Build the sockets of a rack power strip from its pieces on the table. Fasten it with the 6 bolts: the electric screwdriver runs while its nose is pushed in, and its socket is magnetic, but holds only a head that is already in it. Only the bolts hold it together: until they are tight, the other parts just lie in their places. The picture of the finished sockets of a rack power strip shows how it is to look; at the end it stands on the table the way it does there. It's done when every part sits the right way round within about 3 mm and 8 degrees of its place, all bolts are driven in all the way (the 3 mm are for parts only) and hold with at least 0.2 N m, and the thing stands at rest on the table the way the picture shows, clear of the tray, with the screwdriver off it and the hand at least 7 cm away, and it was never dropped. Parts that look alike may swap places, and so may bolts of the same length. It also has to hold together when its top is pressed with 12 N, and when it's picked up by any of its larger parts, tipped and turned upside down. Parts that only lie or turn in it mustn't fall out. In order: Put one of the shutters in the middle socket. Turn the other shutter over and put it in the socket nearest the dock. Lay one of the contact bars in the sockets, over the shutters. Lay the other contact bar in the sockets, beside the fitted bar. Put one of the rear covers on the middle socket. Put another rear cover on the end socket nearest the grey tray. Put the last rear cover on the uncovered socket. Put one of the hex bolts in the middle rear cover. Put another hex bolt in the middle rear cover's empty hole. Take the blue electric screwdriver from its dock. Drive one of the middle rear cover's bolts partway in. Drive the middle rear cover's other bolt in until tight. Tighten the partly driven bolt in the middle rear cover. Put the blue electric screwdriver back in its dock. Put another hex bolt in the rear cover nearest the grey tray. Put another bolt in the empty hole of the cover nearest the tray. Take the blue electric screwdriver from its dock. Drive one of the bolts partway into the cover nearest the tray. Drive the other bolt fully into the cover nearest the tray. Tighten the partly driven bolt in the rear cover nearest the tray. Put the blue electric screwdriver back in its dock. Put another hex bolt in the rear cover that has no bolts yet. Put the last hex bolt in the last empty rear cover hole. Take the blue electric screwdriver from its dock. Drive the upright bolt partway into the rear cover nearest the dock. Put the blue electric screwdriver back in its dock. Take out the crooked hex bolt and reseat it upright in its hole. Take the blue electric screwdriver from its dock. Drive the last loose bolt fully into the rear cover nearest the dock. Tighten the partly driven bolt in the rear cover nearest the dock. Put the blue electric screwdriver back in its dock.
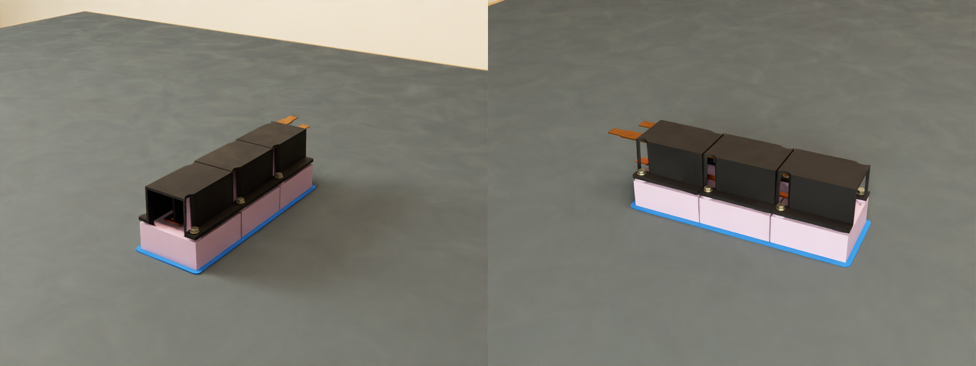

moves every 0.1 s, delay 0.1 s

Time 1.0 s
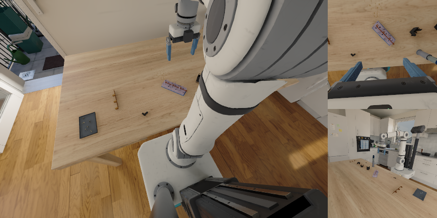C560 R519583372503600497595498532110e522513279

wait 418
B496500500
B486500500
B474500500
B464500500
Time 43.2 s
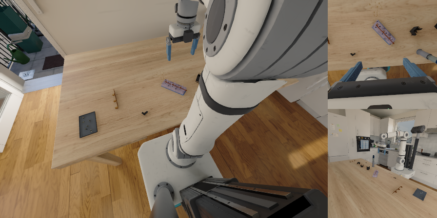C560 R519584372503600497595498532110e523513279

B456500500
B452500500
B452500499
B455500499
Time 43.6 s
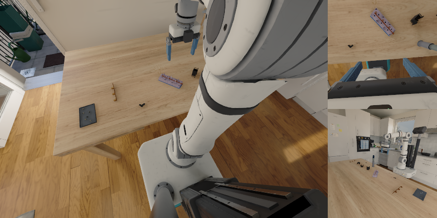C560 R519583373503600497595498532110e522513280

B461500499
B472500499
B484500499
hold
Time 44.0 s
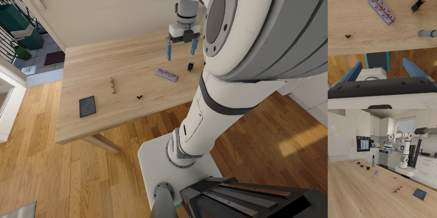C560 R519583373503600498595498532110e522513280

hold
hold
hold
hold
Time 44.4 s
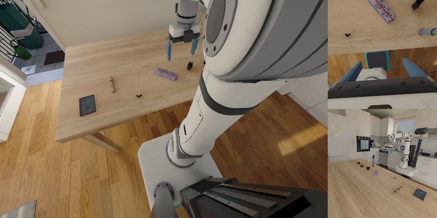C560 R519583372503600497595498532110e522513279

hold
hold
hold
hold
hold
B500500500
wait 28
R499501500500500500460
R496505500500499500460
R491510500500498500460
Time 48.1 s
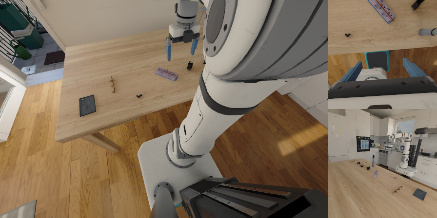C560 R518584373503600497595498532107e522513279

R483519500500496500460
R475528500500494500460
R469534501500492500464
R465536501500492500500
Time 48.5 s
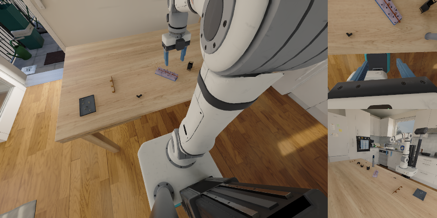C560 R510593373503600497592498539071e522513281

R465537501500492501500
R466538501500492501500
R466538501500491500500
R464538502500491500500
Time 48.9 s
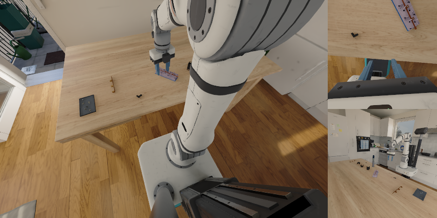C560 R495609373504600498587498550048e519513289

R464538501500492501500
R465539500500492501500
R465539500501492501500
R465538501501492501500
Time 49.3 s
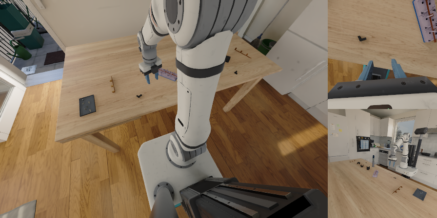C560 R480626373504600498580498560048e513516301

R466537500500492501500
R467537499500492500500
R468535500500492500500
R471531501500493501500
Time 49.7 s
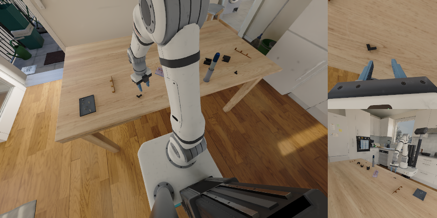C560 R466642373504600498572498569048e503520312

R479523501500495501500
R487515500500497501500
R494507500
R498502500
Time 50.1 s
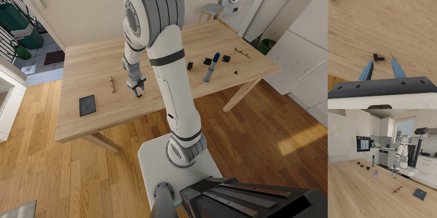C560 R457651373504600498567499574048e495526319

hold
hold
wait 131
R499502499
R498504498
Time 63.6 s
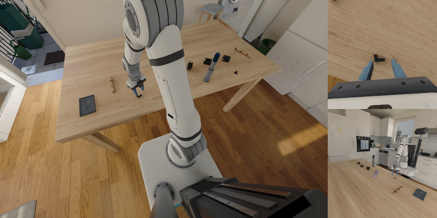C560 R457651373503600498567499574048e494526320

R498509497
R498512496
R498513497
R499512498
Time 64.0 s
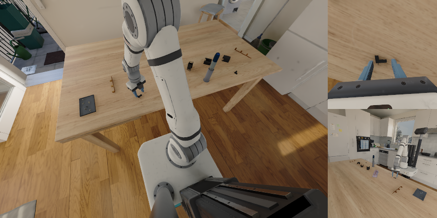C560 R456654372503600498567499574048e493527321

R500509499
R500506499
hold
hold
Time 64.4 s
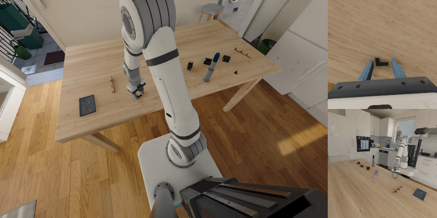C560 R456658372503600498567499574048e491529323

R500500501501500500496
hold
R500499500500500500496
R500499500500500500496
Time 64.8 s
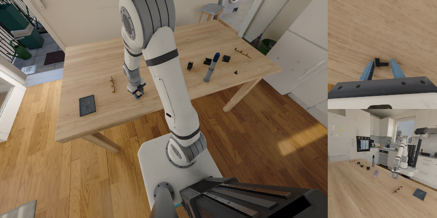C560 R456659372503600499567498574044e491529323

R500500500500500500496
R500500500500500500496
R500500500500500500496
R500500500500500500496
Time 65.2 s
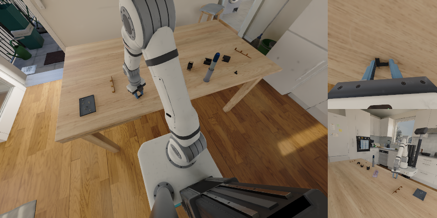C560 R456659372503600499567498574036e491529323

R500500500500500500496
hold
R500500500500500500496
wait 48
R500499500
R500497500
R501493500
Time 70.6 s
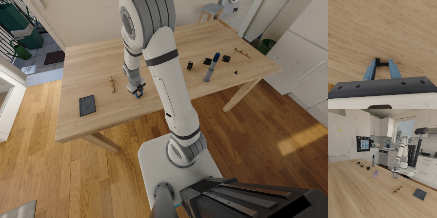C560 R456658372504600499567498574033e491529323

R503489502
R507487507500499500500
R513487514499498500500
R520488522499498499500
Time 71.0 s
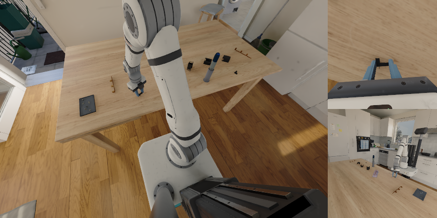C560 R458654374503600499566499575033e493527321

R527489529500497499500
R532490533500497499500
R534490536499497499500
R533490537499496499500
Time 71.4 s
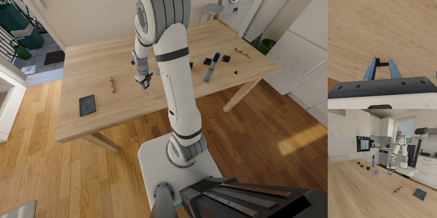C560 R470649386504600498563499577033e499527325

R532491537500496499500
R532491536500496499500
R533491536499497499500
R533491536499497499500
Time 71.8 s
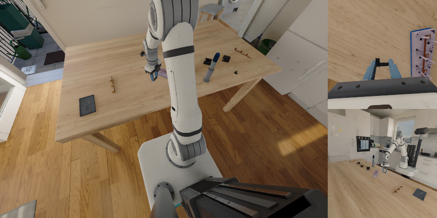C560 R484645402505600497559500581033e505530332

R534492536500496499500
R532493534500496499500
R529494530500497499500
R524496525500498499500
